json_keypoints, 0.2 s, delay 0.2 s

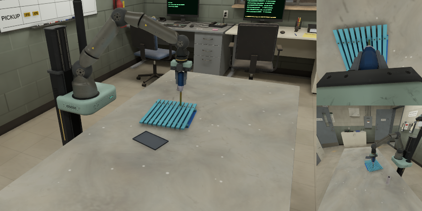R 598 161 172, 0 0 -100, 99 12 0, 33. Base. Camera 1155 -1228 725, -41 81 -42, 90 44 -2
{"arm": {"points": [598.3, 160.7, 292.5, 571.7, 158.0, 172.5, 624.7, 164.5, 172.5]}, "base": [0.0, 0.0, 0.000]}

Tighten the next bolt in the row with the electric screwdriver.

{"arm": {"points": [598.6, 160.8, 286.5, 577.1, 158.7, 166.6, 619.4, 163.8, 166.4]}}
